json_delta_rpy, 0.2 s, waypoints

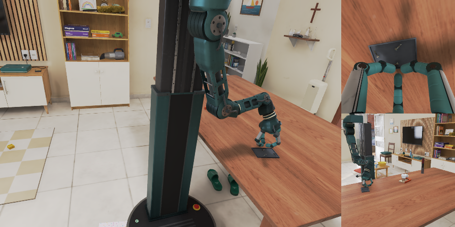R 67 425 33, 0 0 -100, -81 -58 0, 14, tips 0 -15 137, 13 8 136, -13 8 136. Base. Camera 772 -365 627, -84 32 -44, 32 94 8

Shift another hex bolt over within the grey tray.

{"arm": {"position": {"x": 2.2, "y": 0.5, "z": -14.1}, "thumb": {"thumb_x": 0.0, "thumb_y": 0.1, "thumb_z": 0.1}, "index": {"index_x": 0.3, "index_y": 0.0, "index_z": 0.2}, "middle": {"middle_x": 0.0, "middle_y": -0.2, "middle_z": 0.1}}, "base": {"forward": 0.1, "left": 0.0, "turn_left": 0.0}}
